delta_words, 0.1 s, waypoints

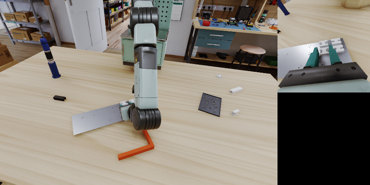R -43 459 484, -34 53 78, 92 0 40, 34. Camera 1247, 2 61 79, 100 -3 0

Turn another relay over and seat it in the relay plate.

R right 1 up 27 away 1 tipaway 0 open 4
